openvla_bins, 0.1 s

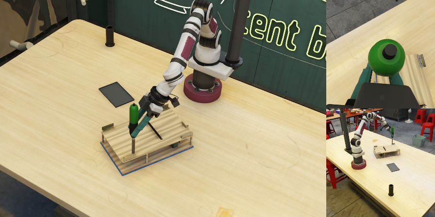R -102 72 1569, -56 72 40, -32 -64 70, 30. Camera 1301, 5 -75 -66

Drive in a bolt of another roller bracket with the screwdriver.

128 128 128 128 128 128 0
